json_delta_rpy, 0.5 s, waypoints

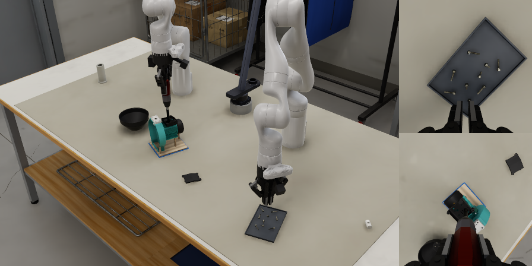R 416 -11 277, 0 0 -100, 86 50 0, 30. L 464 524 74, 0 0 -100, 89 -46 0, 7. Camera 1416 1238 1095, -57 -61 -54, -71 70 -4

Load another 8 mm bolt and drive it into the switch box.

{"right": {"position": {"x": -0.1, "y": 0.1, "z": -8.2}, "rotation": {"roll": 0.1, "pitch": -0.1, "yaw": 0.0}, "grip": 0.23}, "left": {"grip": 0.10}}
